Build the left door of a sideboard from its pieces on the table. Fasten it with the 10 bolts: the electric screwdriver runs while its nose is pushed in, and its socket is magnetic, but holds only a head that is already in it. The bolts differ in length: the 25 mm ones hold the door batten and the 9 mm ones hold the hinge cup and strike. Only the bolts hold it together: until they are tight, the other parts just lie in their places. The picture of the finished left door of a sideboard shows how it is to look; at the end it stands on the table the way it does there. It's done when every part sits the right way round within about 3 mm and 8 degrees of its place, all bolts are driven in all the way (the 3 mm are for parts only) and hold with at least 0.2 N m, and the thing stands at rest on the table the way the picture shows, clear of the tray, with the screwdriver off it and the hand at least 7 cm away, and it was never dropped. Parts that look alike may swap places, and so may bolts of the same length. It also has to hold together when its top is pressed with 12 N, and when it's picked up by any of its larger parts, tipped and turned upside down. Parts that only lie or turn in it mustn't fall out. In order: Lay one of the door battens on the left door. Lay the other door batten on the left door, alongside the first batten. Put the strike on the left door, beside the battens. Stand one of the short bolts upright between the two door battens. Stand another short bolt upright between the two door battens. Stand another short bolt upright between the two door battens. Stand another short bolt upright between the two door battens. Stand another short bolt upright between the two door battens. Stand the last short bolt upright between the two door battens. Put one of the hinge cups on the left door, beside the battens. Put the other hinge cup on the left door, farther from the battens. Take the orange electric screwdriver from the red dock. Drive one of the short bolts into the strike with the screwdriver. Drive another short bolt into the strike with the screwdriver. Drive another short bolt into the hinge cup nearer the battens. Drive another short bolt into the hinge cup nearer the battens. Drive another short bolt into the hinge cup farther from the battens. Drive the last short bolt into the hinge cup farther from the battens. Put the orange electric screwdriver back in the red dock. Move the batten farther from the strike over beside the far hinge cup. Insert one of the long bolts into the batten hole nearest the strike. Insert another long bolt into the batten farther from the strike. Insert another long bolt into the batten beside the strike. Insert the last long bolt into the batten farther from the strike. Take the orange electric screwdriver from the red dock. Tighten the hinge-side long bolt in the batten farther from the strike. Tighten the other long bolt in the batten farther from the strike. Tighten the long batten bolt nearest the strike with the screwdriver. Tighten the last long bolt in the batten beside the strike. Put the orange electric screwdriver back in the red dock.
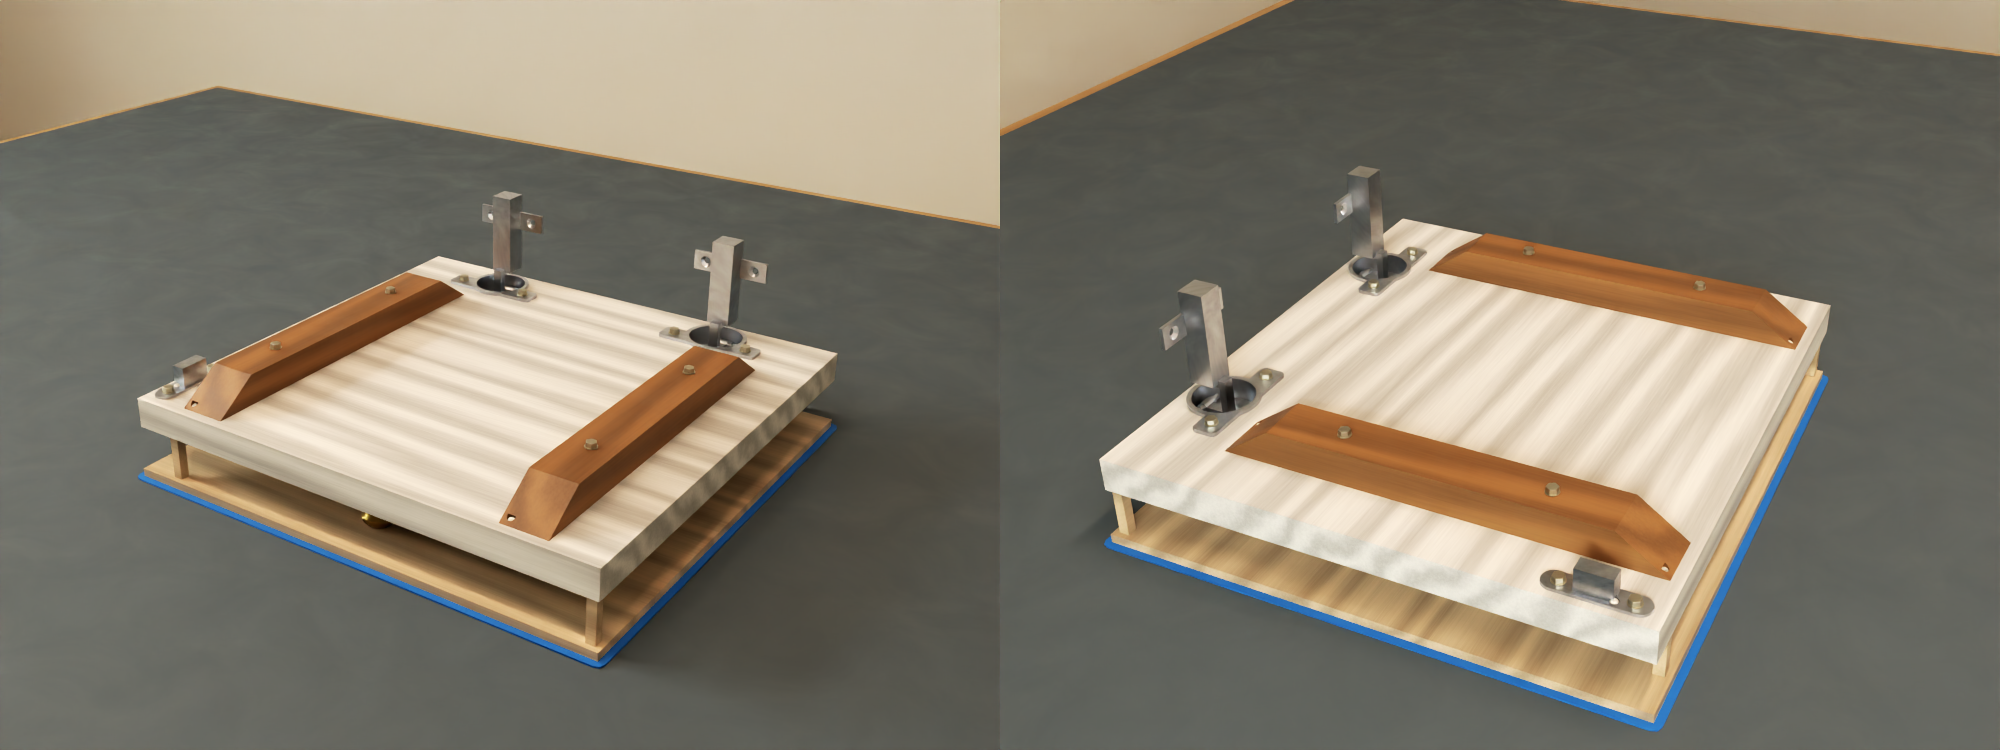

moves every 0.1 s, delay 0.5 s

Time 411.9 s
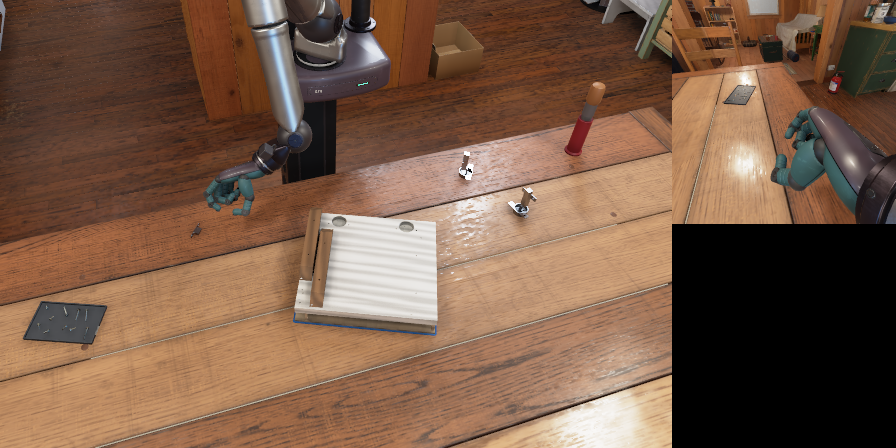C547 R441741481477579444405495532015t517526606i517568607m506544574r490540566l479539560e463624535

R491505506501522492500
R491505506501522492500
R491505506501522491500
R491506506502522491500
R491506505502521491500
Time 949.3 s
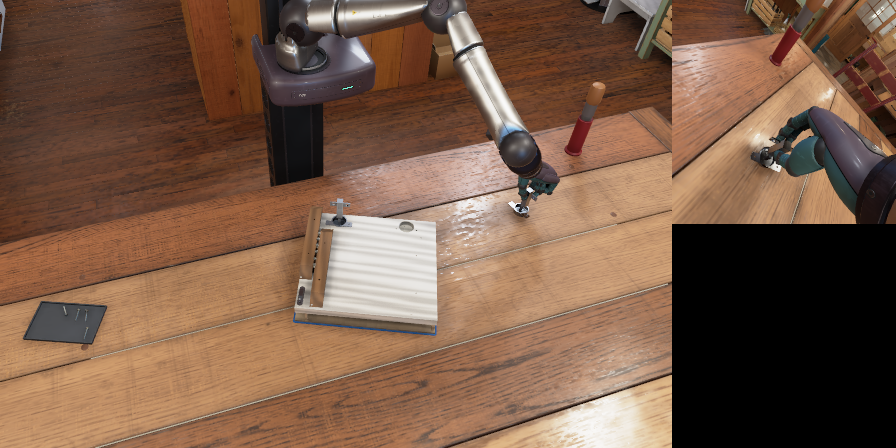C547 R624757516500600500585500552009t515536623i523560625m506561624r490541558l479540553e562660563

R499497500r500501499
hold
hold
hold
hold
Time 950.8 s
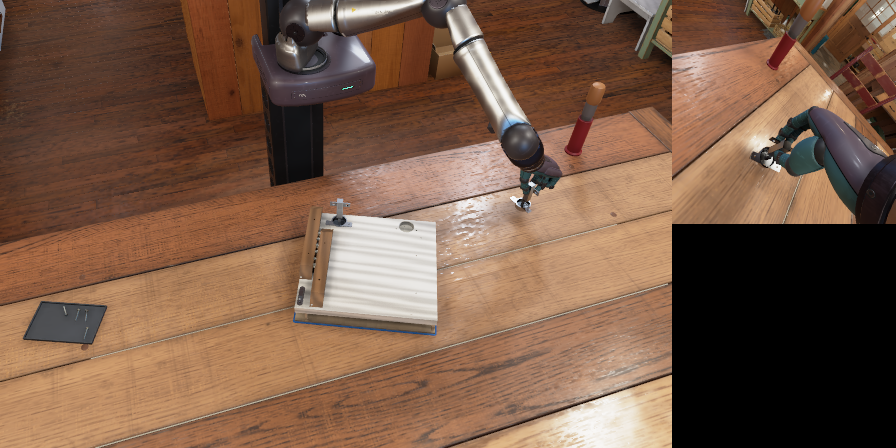C547 R623752516500600500585500552009t515536623i523560625m506561624r490543556l478541551e561657564

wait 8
Rm500494498
hold
hold
hold
hold
hold
R499496501
R499488501
R495479500
R485471498499496501500
R474467495497493502500
R463470491496488503500
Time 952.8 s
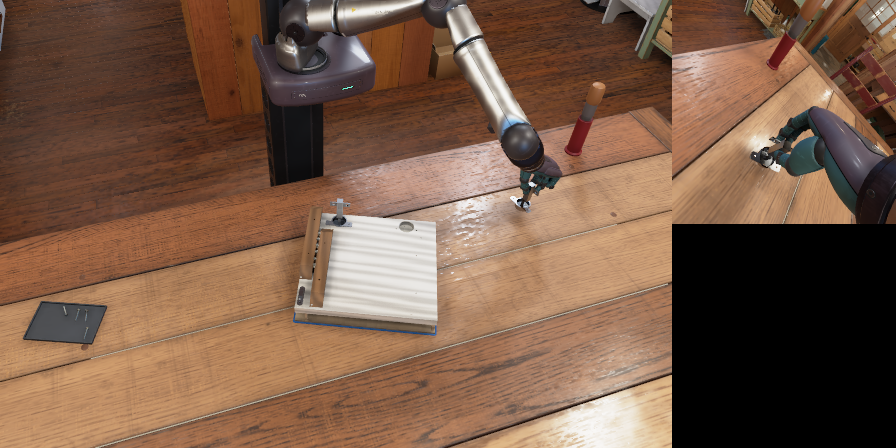C547 R623752516500600500585500552009t515536623i523560625m506561625r490543556l478541551e561657564

R455475488496485503500
R450480485497483503500m500494497
R448482484497482503500
R446485485498482503500
R445486485499482503500
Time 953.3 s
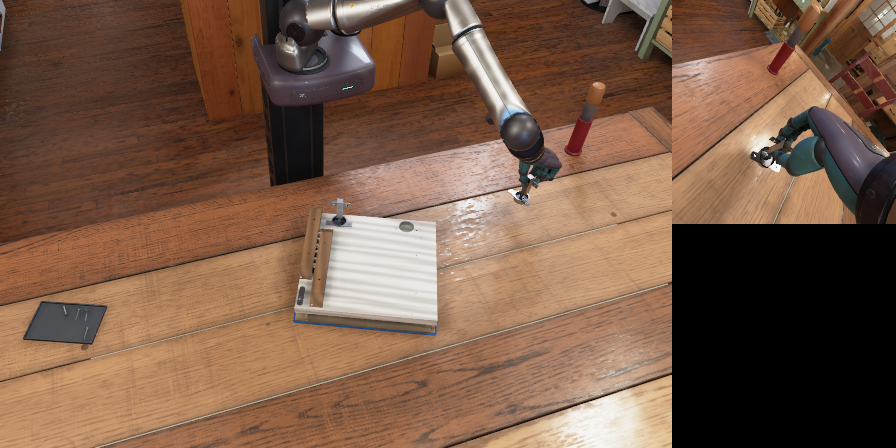C547 R618742515499600498582502556009t515536623i523560625m506561625r490543556l478541551e559649566

R446489485500482503500
R447490485501483502500e493497486
R448491485502483502500
R448491485502483501500
R448492485503483501500
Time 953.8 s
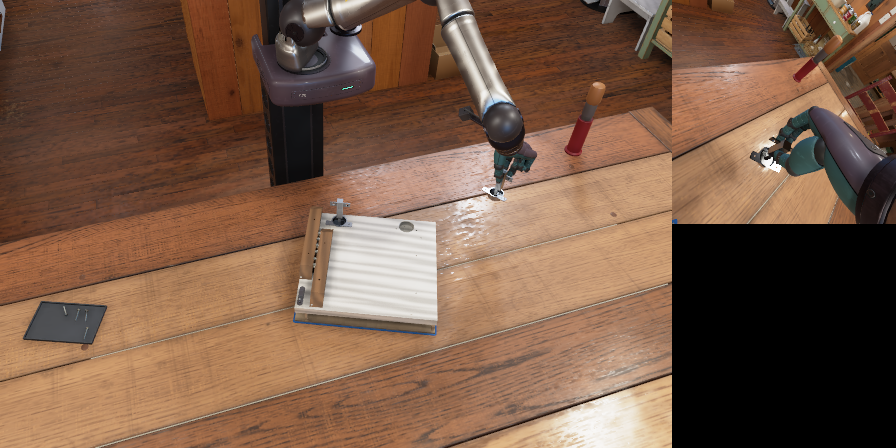C547 R594734508496600492563508577009t516536623i523560625m506561624r490543556l478541551e554642562

R447494484504483500500
R446496484505483500500
R447499484506483499500
R449505485506484499500
R456512487506487499500
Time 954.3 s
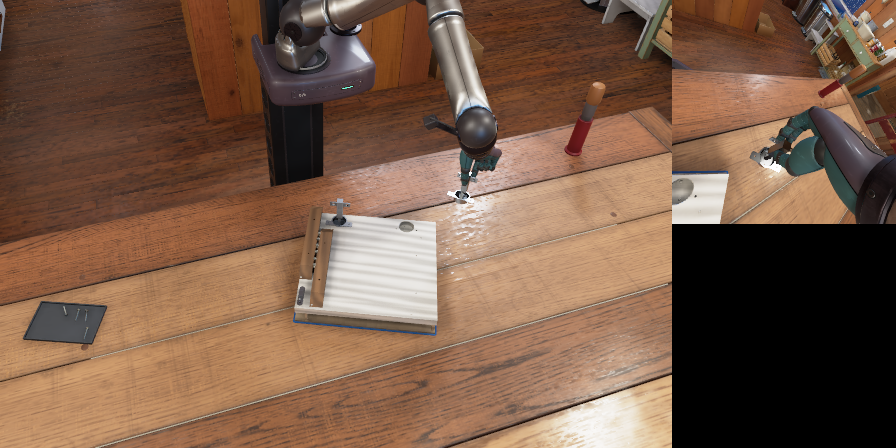C547 R575730501496600493544508590009t516536623i523560625m506561624r490543556l478541551e550641555

R468519492504492499500
R482522496
R492521499
R497518499
R499516500
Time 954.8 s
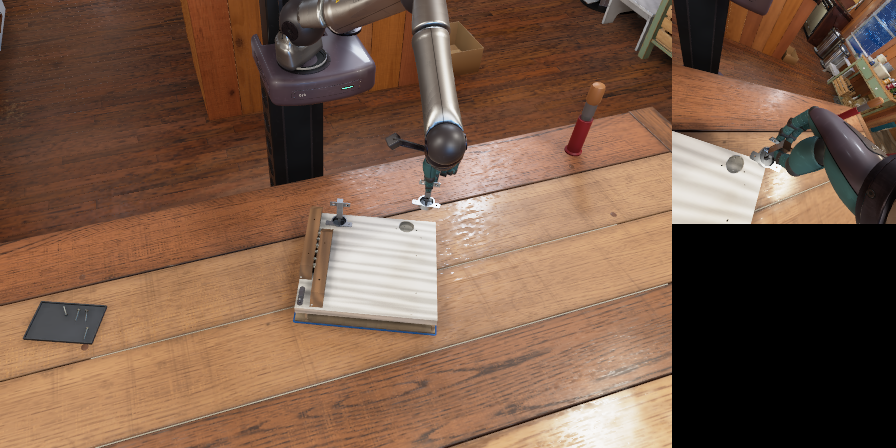C547 R552731494498600500520500598009t516536623i523560625m506561624r490543556l478541551e545643544

R499513500
R499508500
hold
hold
R499499501
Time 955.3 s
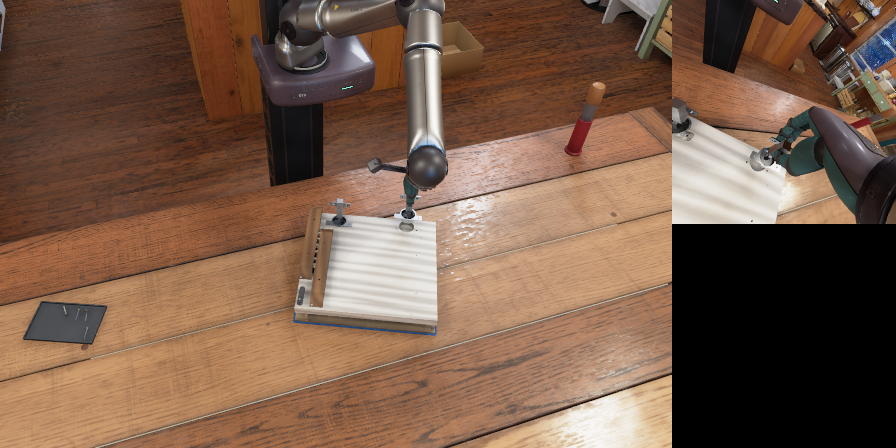C547 R546739492499600503515497599009t516536623i523560625m506561624r490543556l478541551e545649540

hold
hold
hold
hold
hold
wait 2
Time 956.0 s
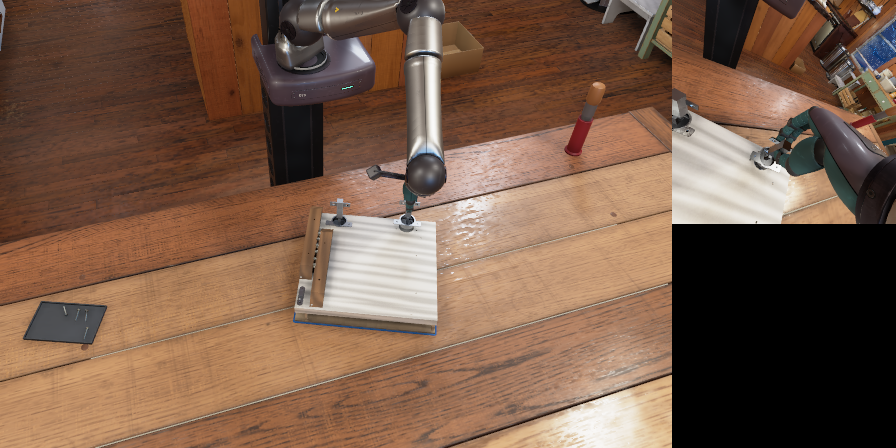C547 R546743492499600503515497599009t516536623i523560625m506561624r490543556l478541551e546650540

hold
hold
hold
hold
hold
hold
hold
hold
hold
hold
hold
hold
hold
Rt502513495
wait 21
Rm500495498
hold
hold
hold
hold
hold
hold
hold
hold
hold
hold
R498499501500499498500
R496500500499498496500
R495500500499498495500
R494501500499498494500
R495501500499498494500
R495501500499499494500
R497501500499499496500
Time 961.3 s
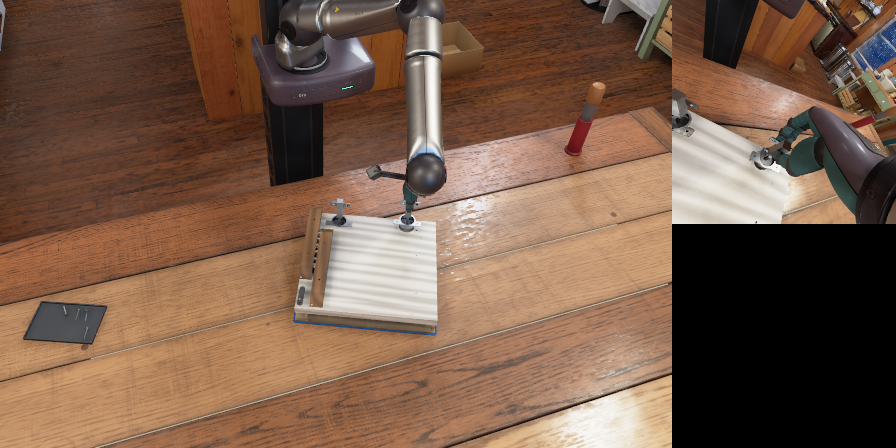C547 R546743492500600503514497599009t516536623i523560625m506561624r490543556l478541551e545650539

R498501500
R499501500
R499501501
R498501501
R497501501
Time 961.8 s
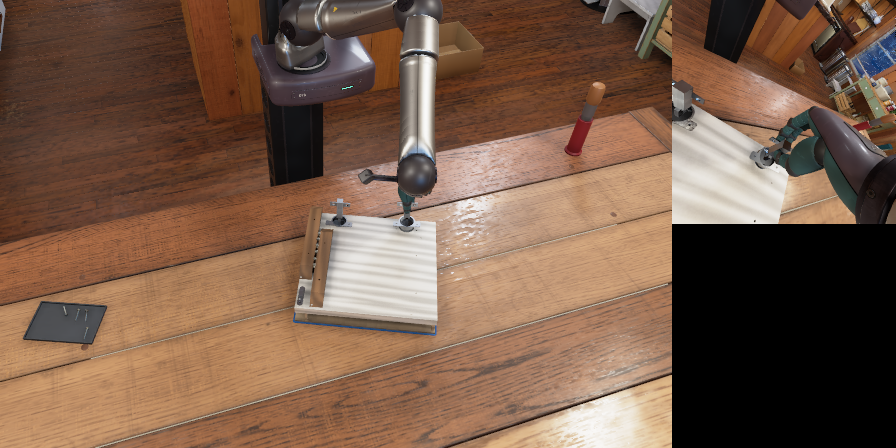C547 R545743492508600502512497599009t516536623i523560625m506561624r490543556l478541551e544648538

hold
R498500501
R500501501500500502500
R501502501501500504500m499494498
R502503500501499505500t502513496
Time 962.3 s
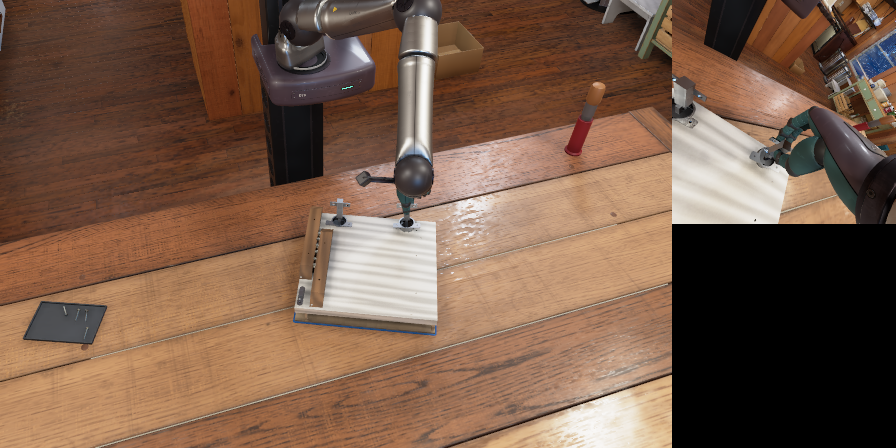C547 R545744492509600501511498599009t516536623i523560625m506561624r490543556l478541551e544648538

R503503500501498506500
R503502500500496505500
R502502500500494505500
R501502500500495503500
hold
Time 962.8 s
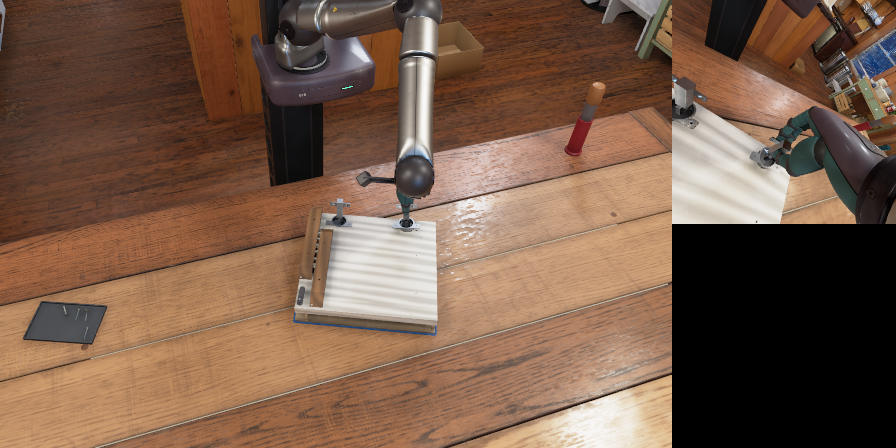C547 R545745492505600502511497599009t516536623i523560625m506560624r490543556l478541551e545650538

R499500500500502500500
R499500500500506500500
R499500500500510500500t501514495
R499500500500511500500
R499500501500509500500
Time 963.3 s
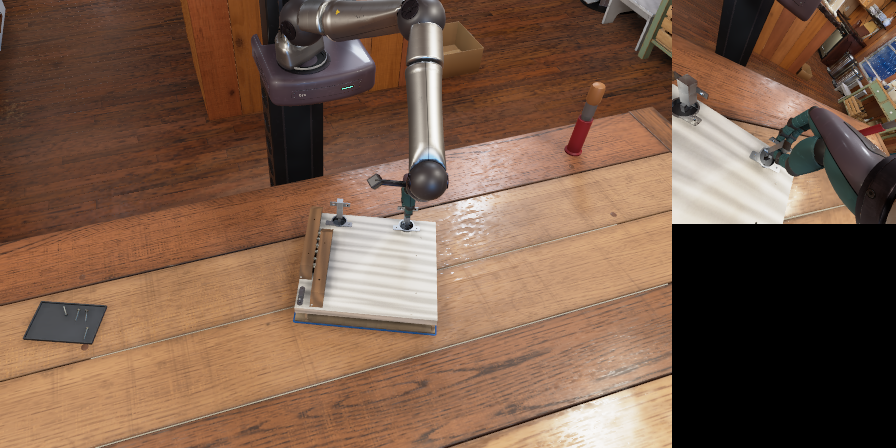C547 R546747491499600503506497600009t516536624i523559625m506560624r490543556l478541551e546653539

hold
R499500501500499500500m500494497
R498500501500494500500
R498501501500492500500
R498501501500492500500
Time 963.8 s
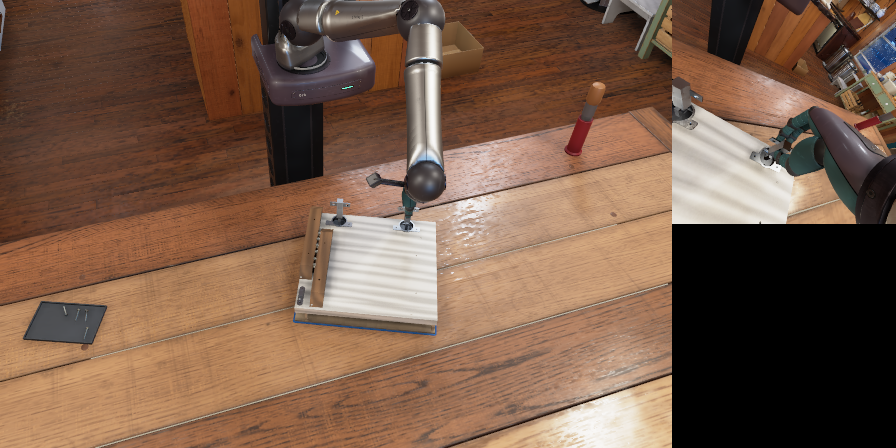C547 R546747491499600503517497598009t515536623i523559625m506561625r490543556l478541551e546652538

R498501500500496500500
R499501500500500500500
R498501500500502500500t502513496
hold
hold
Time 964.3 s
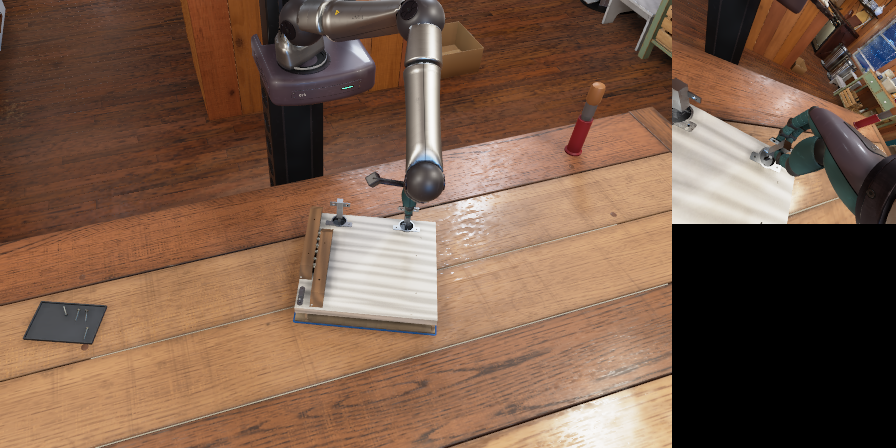C547 R546747492499600503512497599009t515536623i523560625m506561624r490543556l478541551e546653538

hold
hold
hold
hold
hold
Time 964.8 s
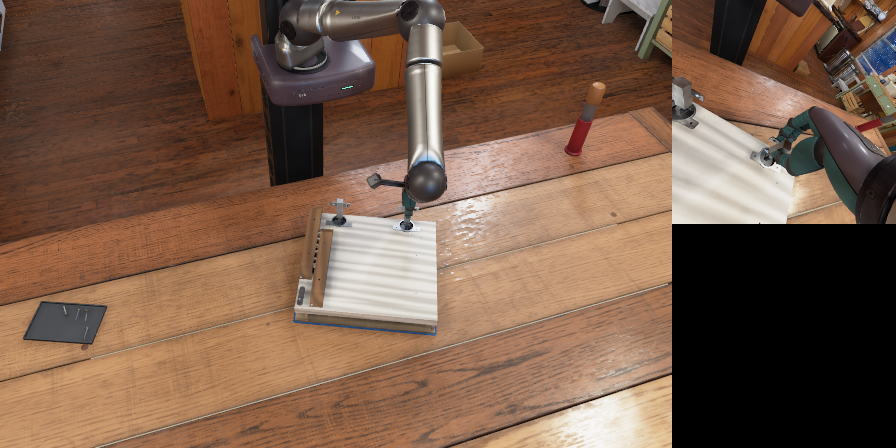C547 R546747492499600503511497599009t515536623i523560625m506561624r490543556l478541551e546653538

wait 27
Rt503513495
hold
hold
hold
hold
hold
hold
Rt502513496
hold
hold
hold
hold
hold
hold
hold
R499500500
R499498500501501500500
R498497500502499500500
R498498500502496500500
R499499501501493500500
R499500501
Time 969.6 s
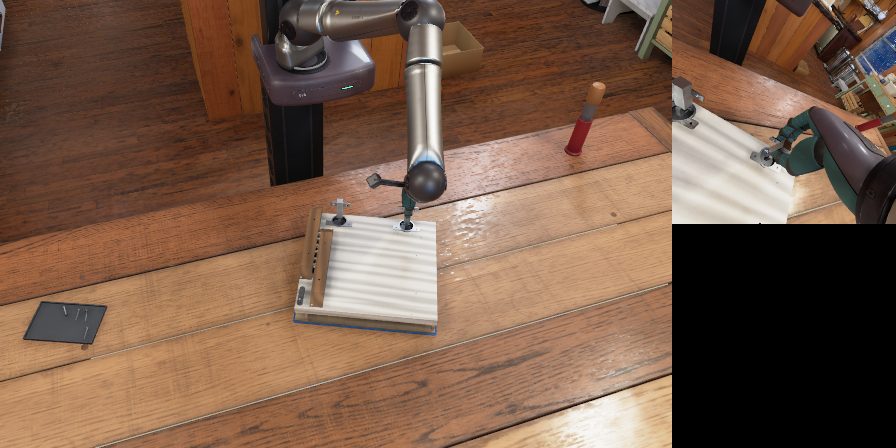C547 R546747492499600503511497599009t516537623i523560625m506561624r490543556l478541551e546653538

R499501501500498500500
R499501501500504500500
R499500501500508500500
R499499501500511500500
R499499501500510500500
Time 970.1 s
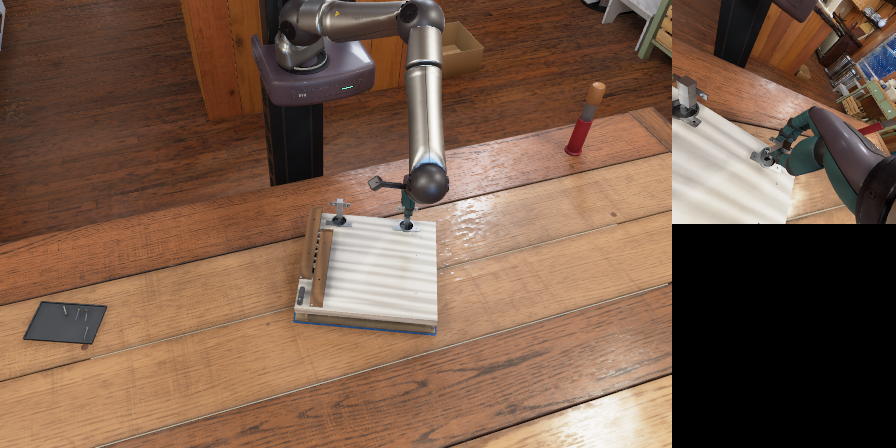C547 R546747491498600505506495600009t516536624i523560625m506561624r490543556l478541551e546654538

R499499501500507499500
R499499501500502499500
R499499500500496500500
R499499500500492500500
R499500500500491500500
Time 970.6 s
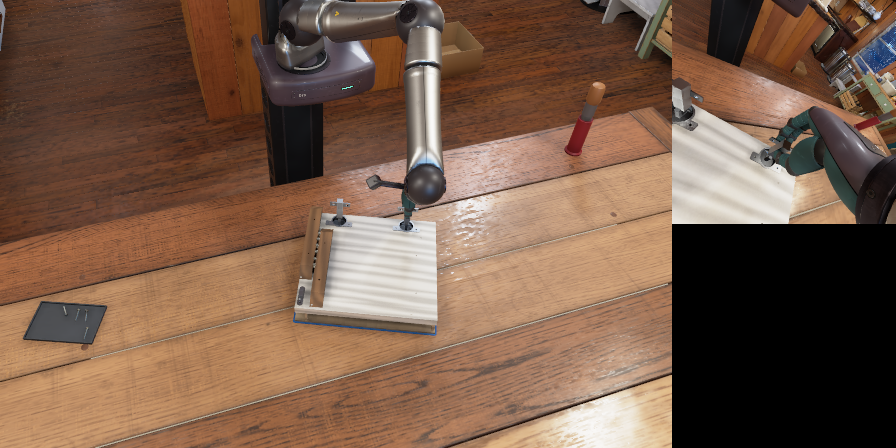C547 R546747492498600505516495599009t516536624i523560625m506561624r490543556l478541551e545653537

hold
R499500501500499500500
R499500501500502500500
hold
hold
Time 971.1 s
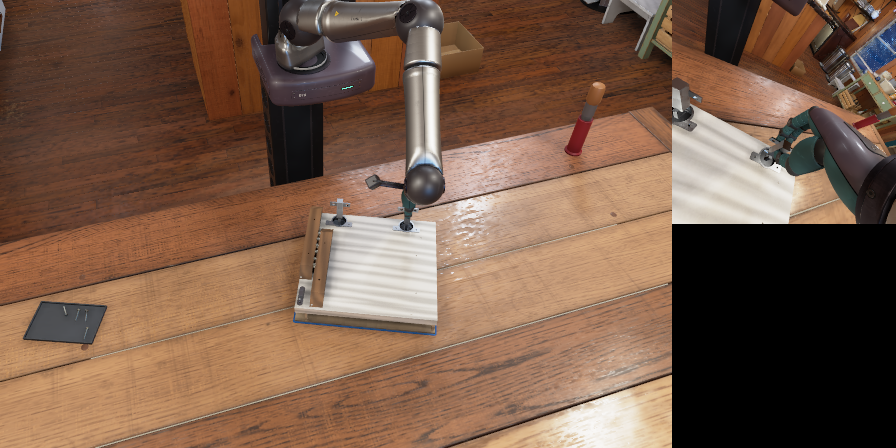C547 R546747491499600505511495599009t516536624i523559625m506561624r490543556l478541551e545654537

hold
hold
hold
Rt501514495
hold
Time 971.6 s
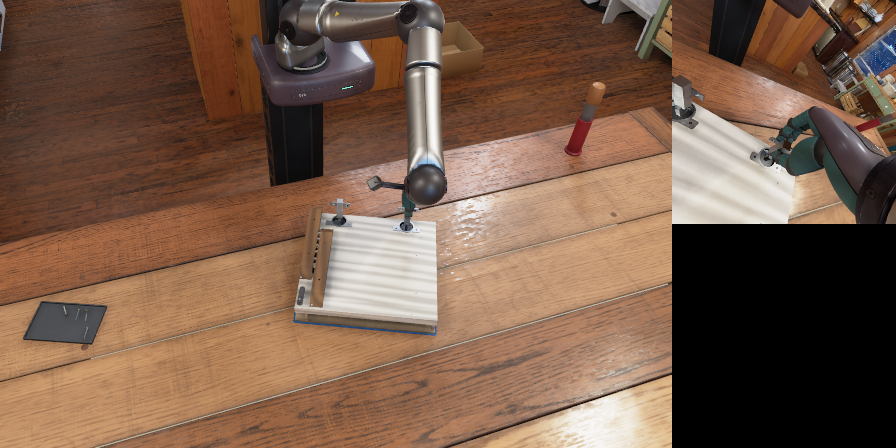C547 R546747491498600505512495599009t516536624i523559625m506561624r490543556l478541551e546654537

hold
hold
hold
hold
hold
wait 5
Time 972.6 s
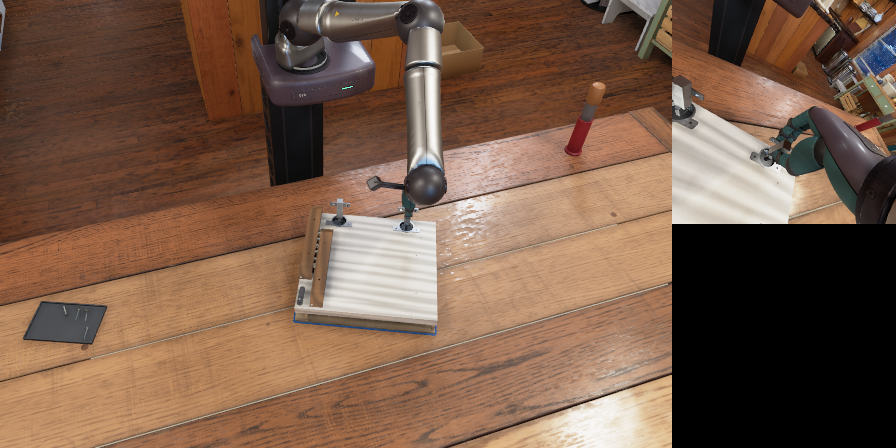C547 R546747491499600505512495599009t515536624i523559625m506561624r490543556l478541551e545654537

hold
hold
hold
Rt502514495
hold
hold
